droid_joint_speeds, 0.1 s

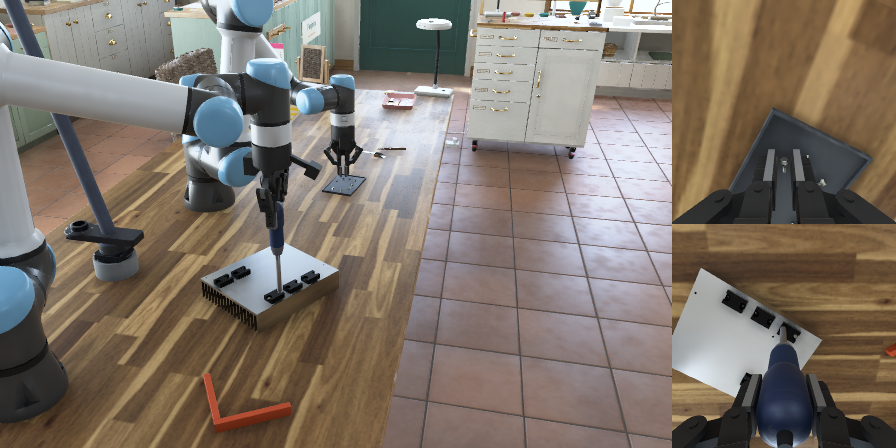R joints 26 2 103 104 90 26, 439 -85 245, 0 -2 -100, 0 -100 2, 34. L joints -55 9 131 139 88 -126, 414 676 37, 2 -4 -100, 94 33 1, 11. Camera 802 -1122 781, -20 87 -46, 97 22 0

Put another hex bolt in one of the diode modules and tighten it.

[-0.01, -0.02, 0.04, 0.02, 0.00, -0.01, 0.72, 0.00, 0.06, 0.01, 0.07, 0.00, 0.00, 0.88]
